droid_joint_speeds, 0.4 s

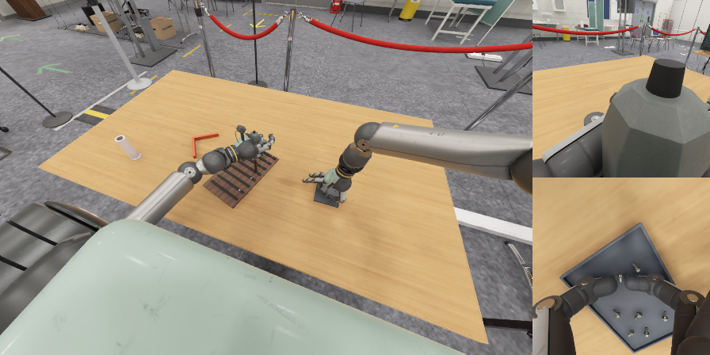R joints 93 19 -118 86 -59 12 95, 535 -79 4, -9 10 -99, 46 89 5, 6, tips 0 -13 129, 23 103 129, 0 11 131, -23 102 129. L joints -5 36 -6 114 -21 1 127, 605 184 173, 81 -59 -2, -59 -81 -1, 0, tips 0 -3 138, 23 33 50, 0 16 77, -23 33 49. Torso joints 679. Base. Head 20 55. Camera 122 26 635, 54 20 -82, 35 -94 0

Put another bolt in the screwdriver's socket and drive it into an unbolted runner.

[0.00, 0.00, 0.00, 0.00, 0.00, 0.00, 0.00, 0.96, 0.000, 0.000, 0.000, 0.000, 0.000, 0.000, 0.000, 0.000, 0.000, 0.000, 0.000, 0.000, 0.00, 0.00, 0.00, 0.01, 0.00, 0.00, 0.00, 1.00, 0.000, 0.000, 0.000, 0.000, 0.000, 0.000, 0.000, 0.000, 0.000, 0.000, 0.000, 0.000, 0.000, 0.000, 0.000, 0.000, 0.00, 0.00]
